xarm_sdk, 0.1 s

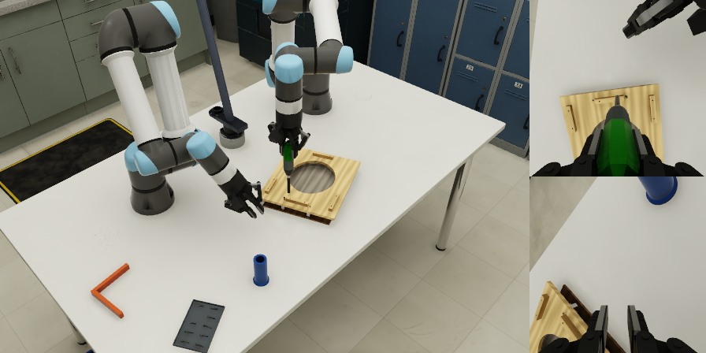R 443 -282 123, 42 32 -85, -50 -70 -51, 20. L 441 -133 269, 1 -1 -100, -97 -26 0, 30. Camera 1286 -1002 1202, -56 51 -65, 69 72 -3
right.set_servo_cartesian([442.6, -282.2, 123.2, -149.2, -7.8, -39.9])
right.set_gripper_position(202)
left.set_servo_cartesian([440.6, -132.9, 268.8, -179.8, -0.5, -75.1])
left.set_gripper_position(298)

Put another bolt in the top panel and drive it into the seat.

right.set_servo_cartesian([451.3, -307.8, 124.0, -146.9, -2.6, -46.6])
left.set_servo_cartesian([417.7, -129.8, 256.8, -179.8, -0.5, -75.1])
left.set_gripper_position(183)
